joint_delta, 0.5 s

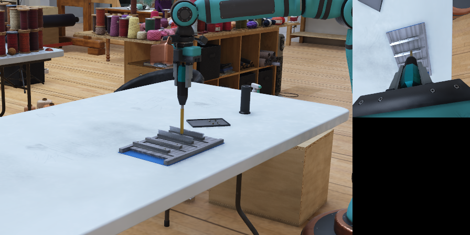R joints -37 8 89 0 83 -50, 608 409 212, -1 -1 -100, -100 6 1, 33. Base. Camera -409 1958 572, 54 -80 -25, -83 -56 2

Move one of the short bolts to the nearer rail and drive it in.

R498503501500496502467 B500500500
